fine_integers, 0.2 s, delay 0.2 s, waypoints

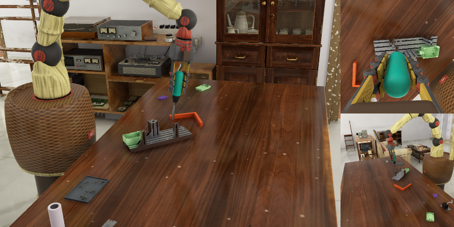R 620 7 248, -16 -6 -99, -75 -64 16, 36. Base. Camera 1052 -1520 809, -27 88 -39, 96 27 -4
61980,660,24841,27348,-12621,-1738,3558,0,0,0

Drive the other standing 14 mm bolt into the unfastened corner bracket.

63361,921,23631,27351,-12644,-1631,0,0,-51,2
